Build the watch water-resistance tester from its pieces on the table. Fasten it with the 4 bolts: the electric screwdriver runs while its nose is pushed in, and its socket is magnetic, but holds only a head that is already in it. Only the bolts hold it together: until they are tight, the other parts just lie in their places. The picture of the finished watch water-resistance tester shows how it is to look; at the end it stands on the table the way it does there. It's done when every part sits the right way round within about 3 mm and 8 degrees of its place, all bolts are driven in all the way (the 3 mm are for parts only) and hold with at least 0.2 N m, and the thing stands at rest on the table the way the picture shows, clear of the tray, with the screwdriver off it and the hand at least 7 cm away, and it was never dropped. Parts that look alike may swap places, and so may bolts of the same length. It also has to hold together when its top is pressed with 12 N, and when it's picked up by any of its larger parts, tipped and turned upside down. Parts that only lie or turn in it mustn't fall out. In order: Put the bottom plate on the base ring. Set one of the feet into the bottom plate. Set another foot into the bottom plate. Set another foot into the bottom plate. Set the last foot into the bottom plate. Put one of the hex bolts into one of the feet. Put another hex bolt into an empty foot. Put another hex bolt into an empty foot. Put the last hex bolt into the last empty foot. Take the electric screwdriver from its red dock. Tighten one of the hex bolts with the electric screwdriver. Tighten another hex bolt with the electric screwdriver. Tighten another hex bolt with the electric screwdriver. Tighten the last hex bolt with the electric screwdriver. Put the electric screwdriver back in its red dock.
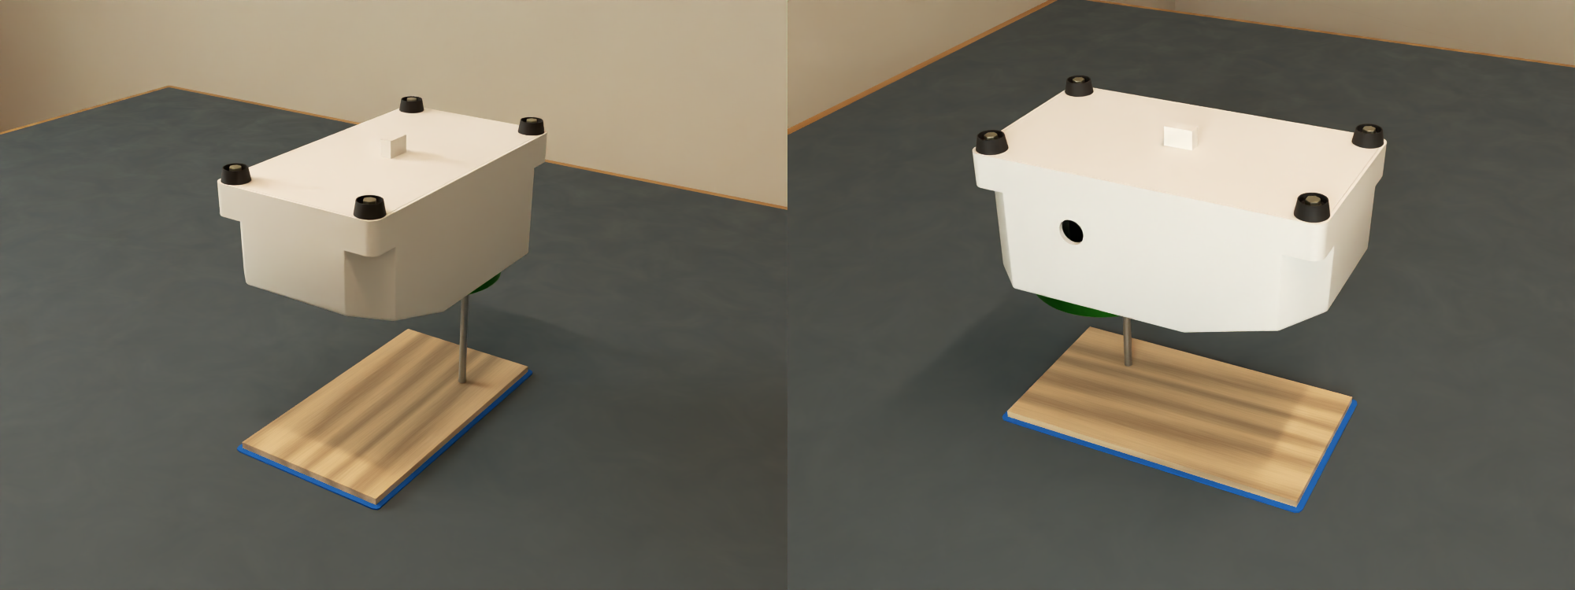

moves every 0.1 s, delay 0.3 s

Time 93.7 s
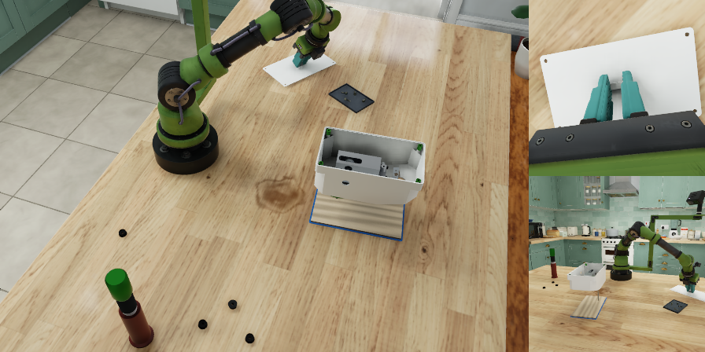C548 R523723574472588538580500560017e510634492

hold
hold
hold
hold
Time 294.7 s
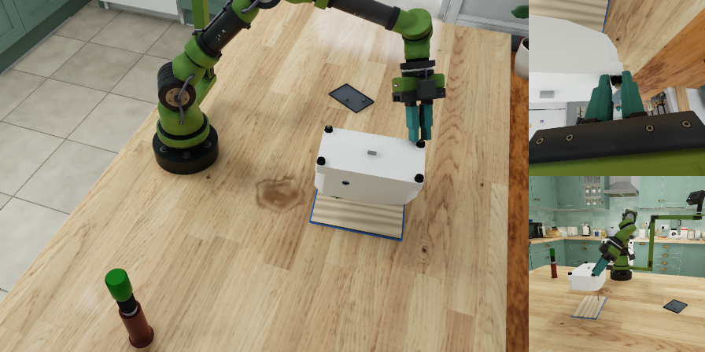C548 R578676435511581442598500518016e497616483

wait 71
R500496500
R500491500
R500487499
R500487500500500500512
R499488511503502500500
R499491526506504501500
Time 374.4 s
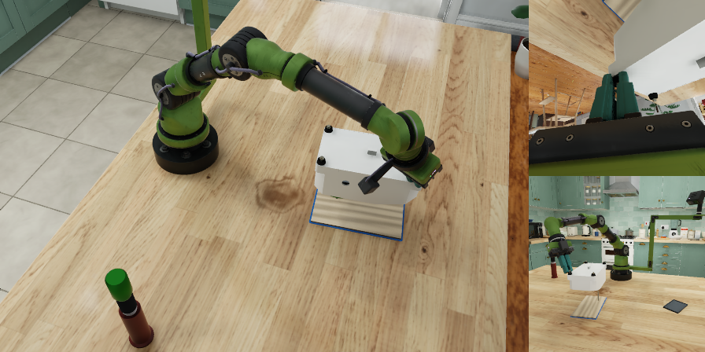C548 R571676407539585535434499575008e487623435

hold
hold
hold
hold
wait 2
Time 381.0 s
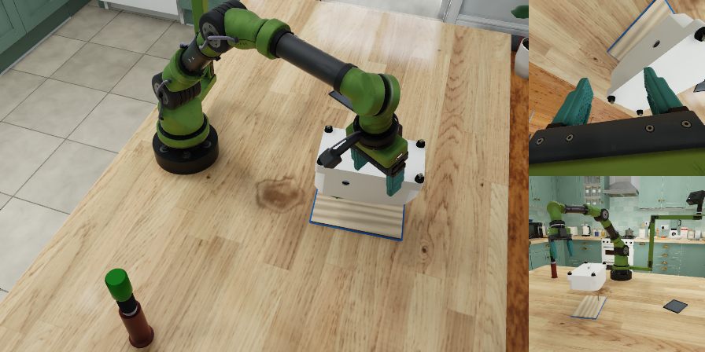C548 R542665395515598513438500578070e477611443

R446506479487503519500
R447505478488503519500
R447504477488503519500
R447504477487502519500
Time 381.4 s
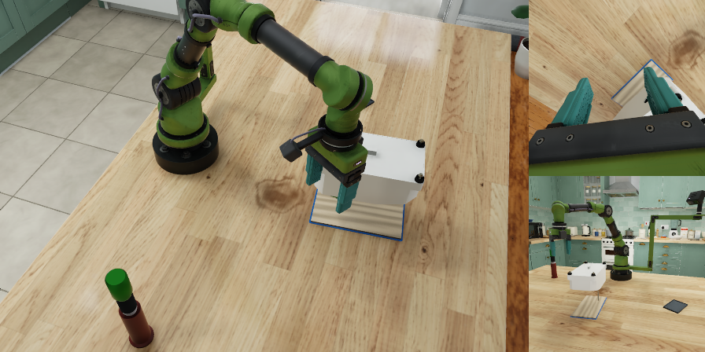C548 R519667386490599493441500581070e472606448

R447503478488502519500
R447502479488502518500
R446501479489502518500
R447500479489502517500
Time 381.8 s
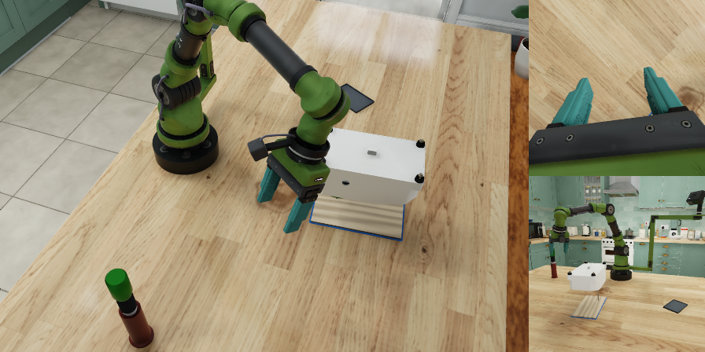C548 R496668376464590476444499583070e470604451

R448499479490502516500
R450499480491502515500
R453499482492502514500
R460499484493502511500
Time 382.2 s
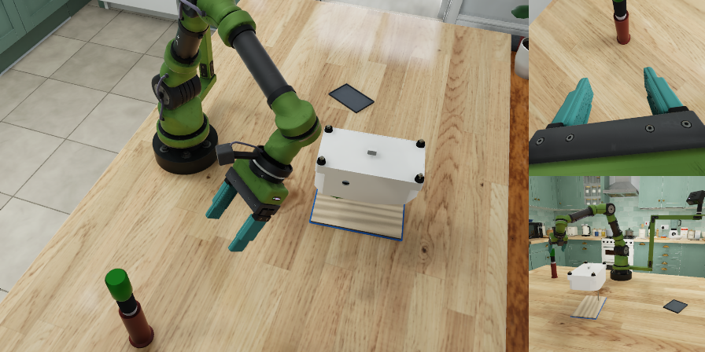C548 R473668367442573464447500585070e468603452

R469499487495501508500
R478499491498501505500
R485499494499500502500
R492499497
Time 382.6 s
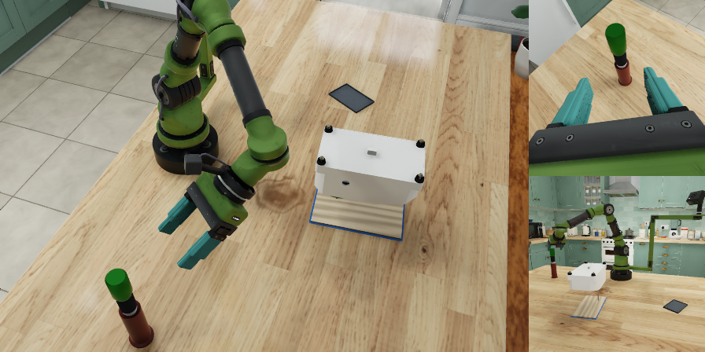C548 R456668360430559459449500586070e468604450

R498500499
hold
hold
hold
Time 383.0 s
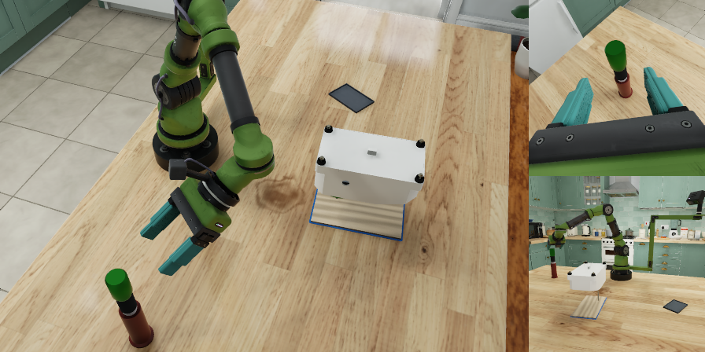C548 R452667358429557458449500586070e467604449

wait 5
R499501500500500500484
R496507498
R491515496
R486522494
R483525492
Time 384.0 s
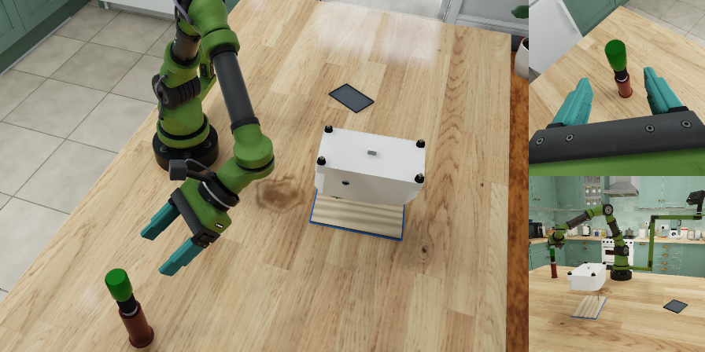C548 R451669358429557458449500586070e467604449

R483526490e499508484
R483526490
R485524490500500500500
R486521491
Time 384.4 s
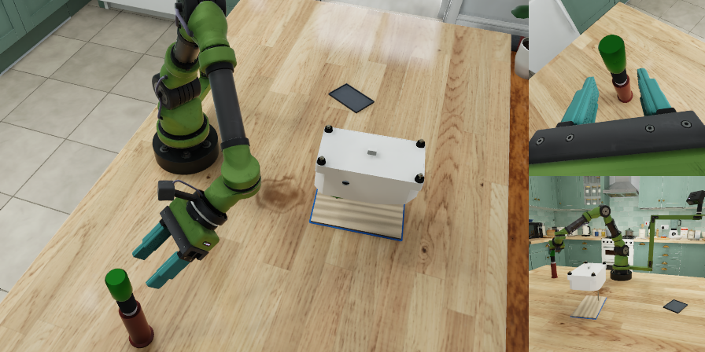C548 R445679354429557458449500586054e468607443

R487517492
R488513493
R491509495
R493506496
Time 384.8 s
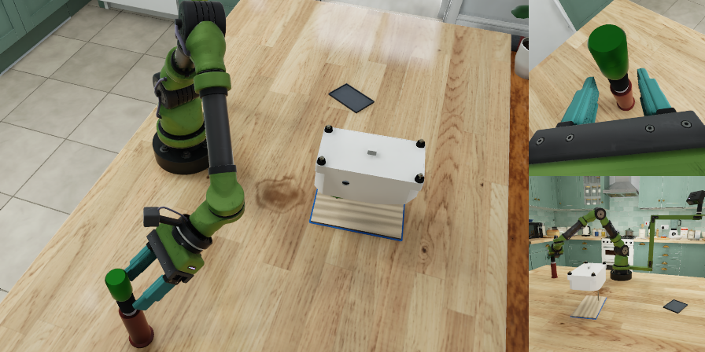C548 R438688350429557459449500586054e469611437

hold
R499501499
R500500500500500500460
R500500500500500500460
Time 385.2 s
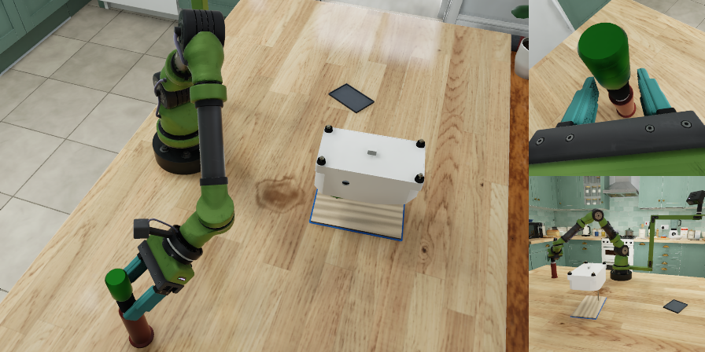C548 R435691348429557459449500586054e468613434

R500500500500500500460
R500500500500500500460
R500500500500500500466
hold
hold
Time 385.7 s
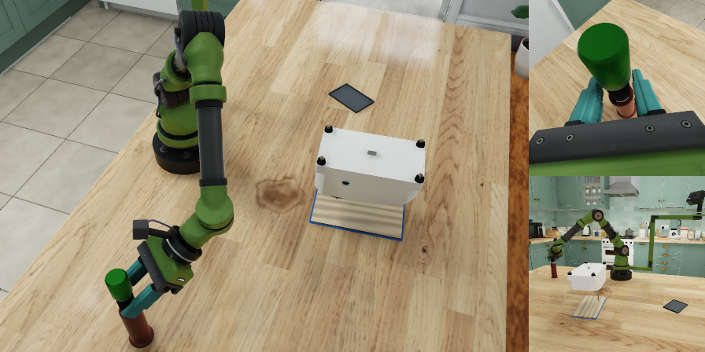C548 R435691348429557459449500586030e468613434

hold
hold
hold
hold
hold
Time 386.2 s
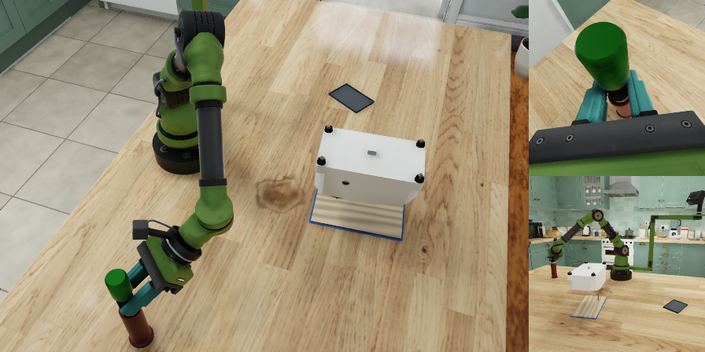C548 R435691348429557459449499586030e468613434

hold
hold
hold
hold
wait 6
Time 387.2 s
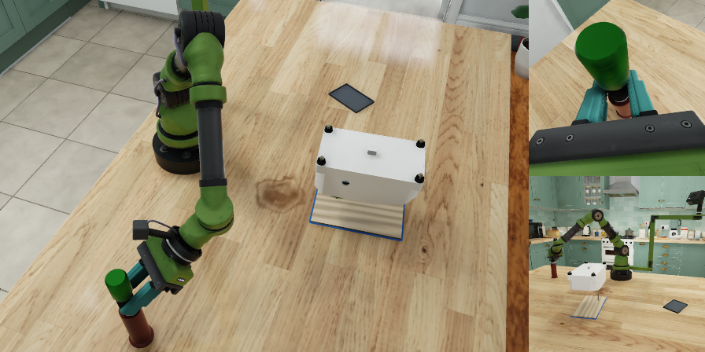C548 R435691348429557459449499586030e468613434

hold
hold
hold
hold
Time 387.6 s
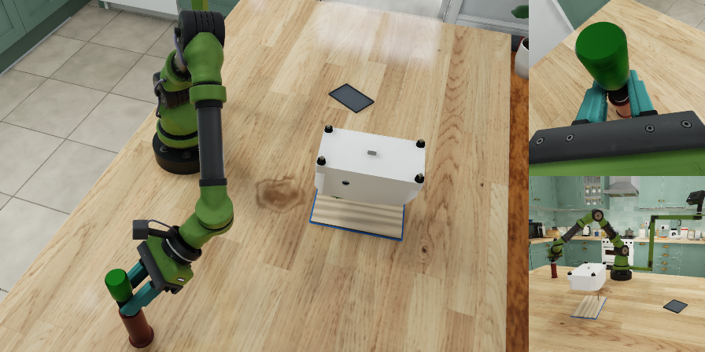C548 R435691348429557459449499586030e468613434

hold
hold
hold
hold
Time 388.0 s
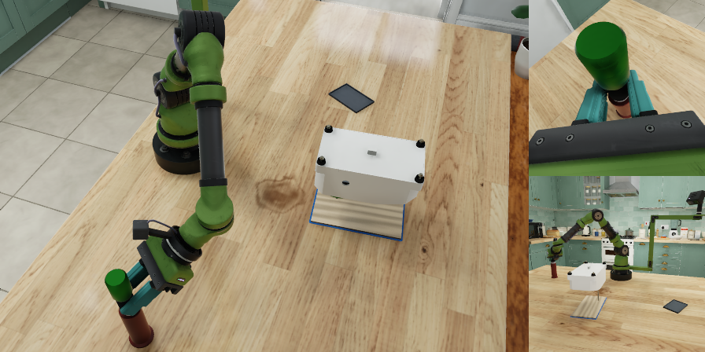C548 R435691348429557459449499586030e468613434

hold
hold
hold
hold
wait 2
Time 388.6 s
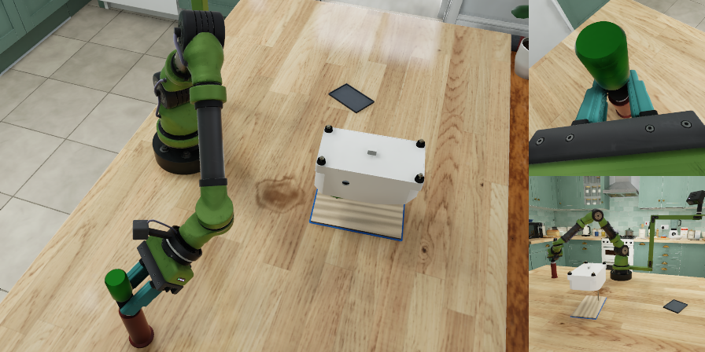C548 R435691348429557459449499586030e468613434

hold
hold
hold
hold
hold
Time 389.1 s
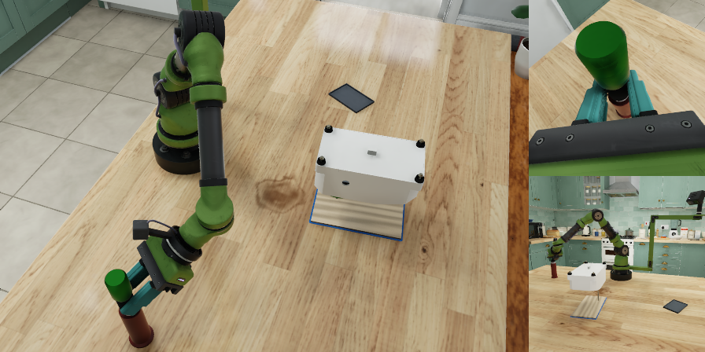C548 R435691348429557459449499586030e468613434

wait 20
R501497499
R501487500
R501474501
R500461502
R500452501
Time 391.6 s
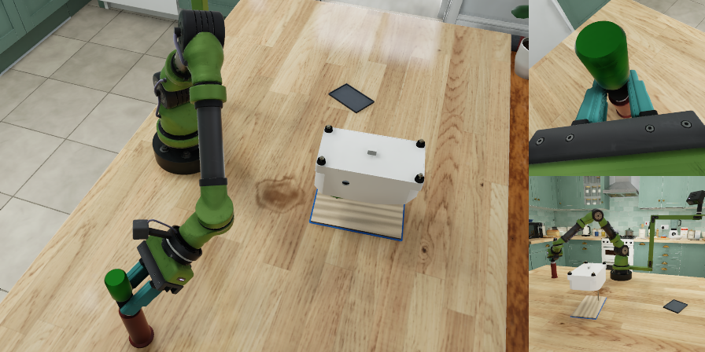C548 R436689348429557458449500586030e468612435

R500448500
R500448499
R499447500
R500447501
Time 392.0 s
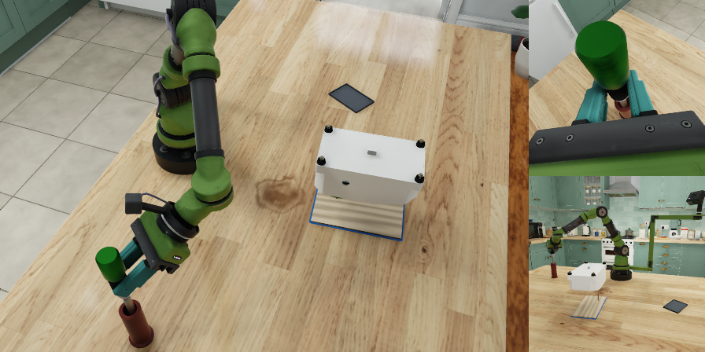C548 R436670349429557458449500586030e464606443

R507450506500497500500
R516457512500493500500
R527471520499488501500
R536485528499486501500
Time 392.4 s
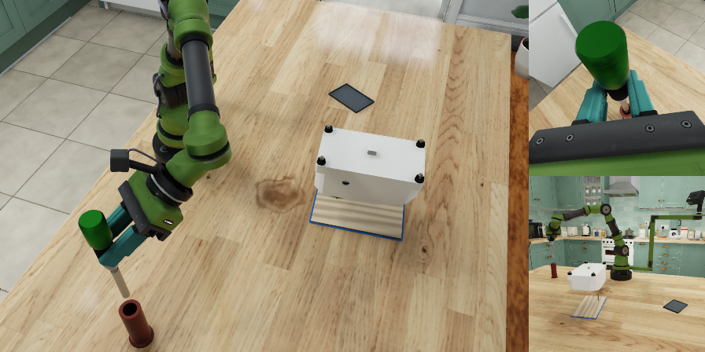C548 R437648350430558458448500585030e460602449

R542494531500484500500
R544498531500483500500
R543500531500482500500
R543501532500482500500
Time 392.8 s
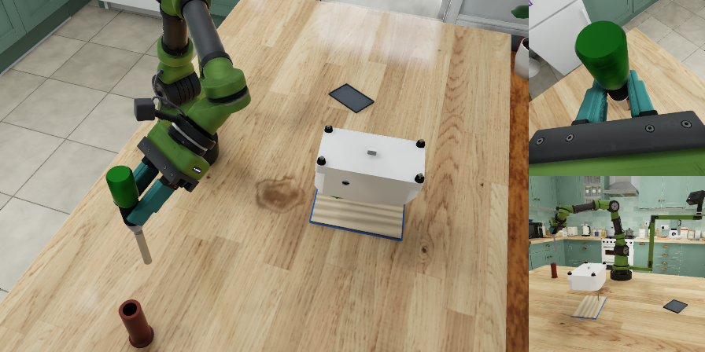C548 R451640361440557444432500573030e454597464

R544501533501481500500
R545500533500481500500
R545498532500481500500
R544496531500480500500
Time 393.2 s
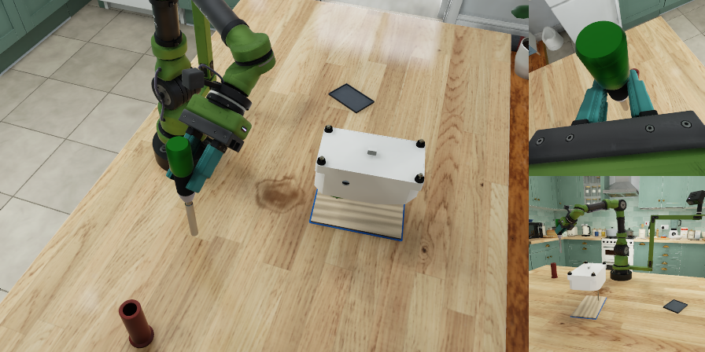C548 R469640375458557430414500551030e444595475

R544497531500480500500
R544498532500481500500
R544496533500481500500
R545495533501482500500
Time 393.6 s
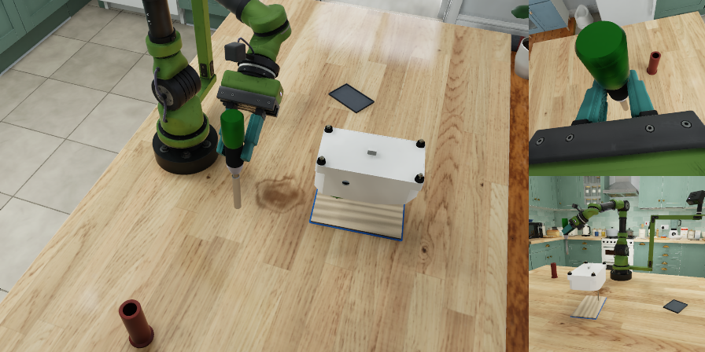C548 R488639389480557420403500524030e437596481

R544495532500483500500
R542495530500484500500
R536495527500487499500
R529497523500490500500
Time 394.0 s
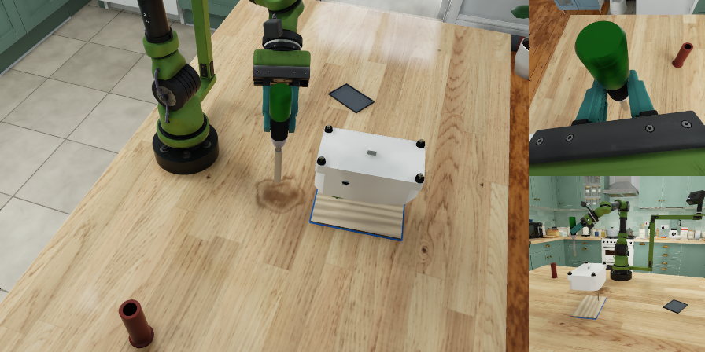C548 R507637404502557418400499498030e435596482

R521499517500494500500
R514500511
R507500506
hold
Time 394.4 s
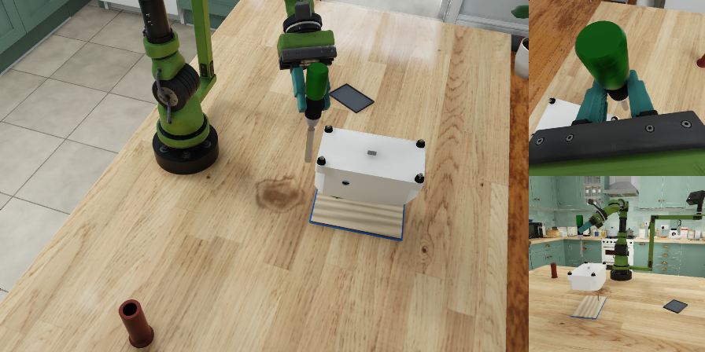C548 R520636414514557419402499482030e437596481

hold
R500499499
hold
hold
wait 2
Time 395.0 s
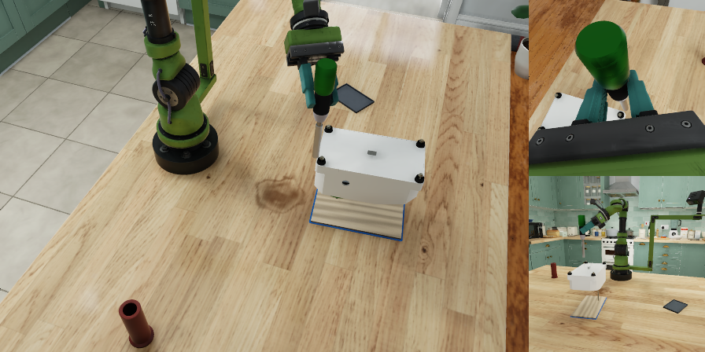C548 R522636415514557419402500482030e438596480

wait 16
R501500501499500500500
R505500507497500500500
R509501513495500501500
R510503515494499501500
R509504513494499501500
R505504508496500500500
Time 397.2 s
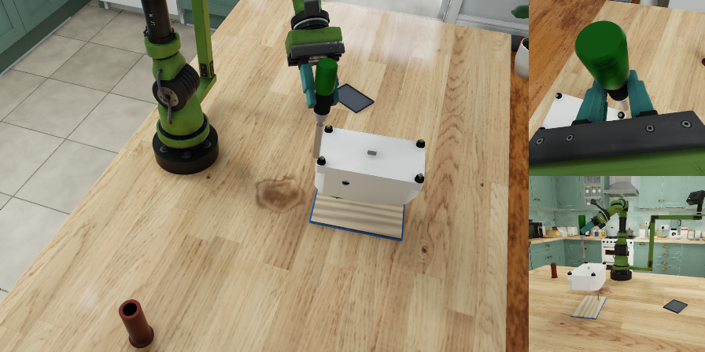C548 R523636417514555418402499482030e439596480

R502504504
hold
hold
hold
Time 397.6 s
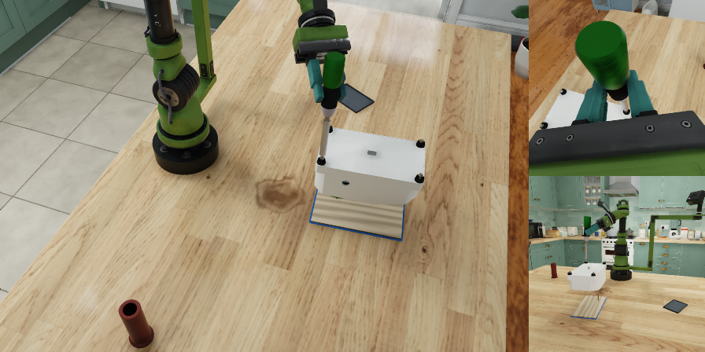C548 R526638422514549414402497482030e441595480

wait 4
R500500500
hold
hold
R500502501
R500503501
R500503501
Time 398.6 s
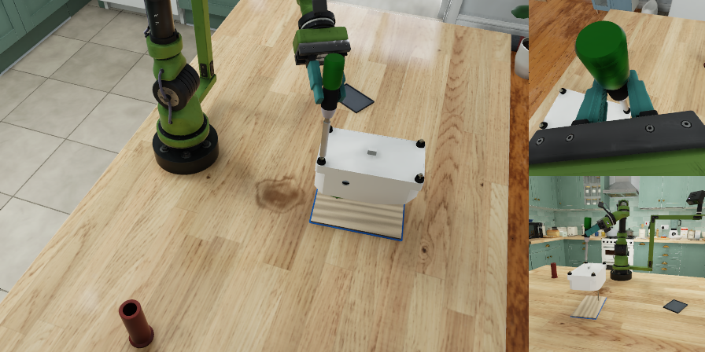C548 R526639422514549414402497482030e442595480

R500502500
R500502500
R500503500
R500503500
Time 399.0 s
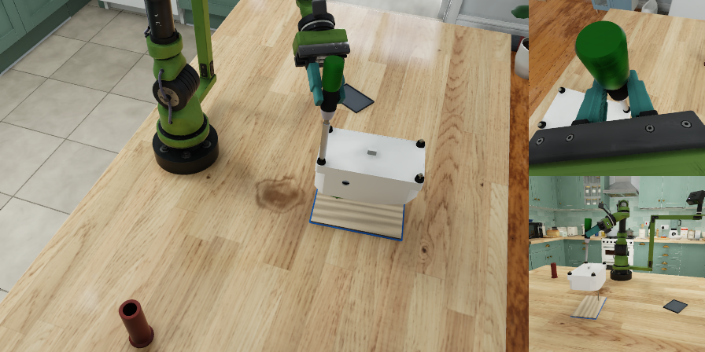C548 R526640422514549414402497482030e442595479

R500503500500500500500
R500504500
R500505500
hold
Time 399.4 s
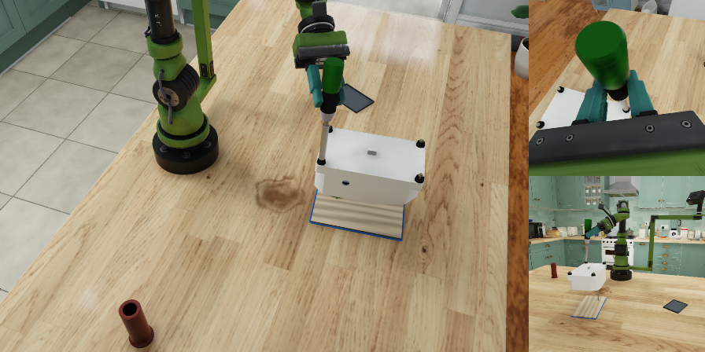C548 R526641422514549414402497482030e442595479

R500504499
R499504497503500500500
R499505495505500499500
R499505494505500499500
